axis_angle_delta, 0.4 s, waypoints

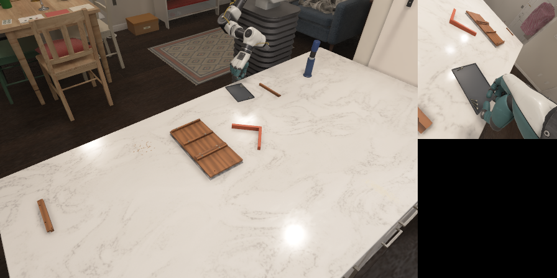R 424 -620 45, -1 0 -100, 24 -97 0, 1, tips 18 35 106, 19 59 108, 6 43 74, -10 40 66, -21 39 60. Base. Camera 1414 -1541 832, -60 43 -67, 59 81 -1

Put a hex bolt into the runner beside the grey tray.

position: -0.1 -0.2 -0.1; rotation: 0.99 -0.10 -0.01 0.2; gripper: 0.1; thumb: 0.0 0.0 0.0; index: 0.0 0.1 0.0; middle: 0.0 0.0 0.0; ring: 0.0 0.0 0.1; little: 0.1 0.0 0.0
base: 0.0 -0.1 0.0
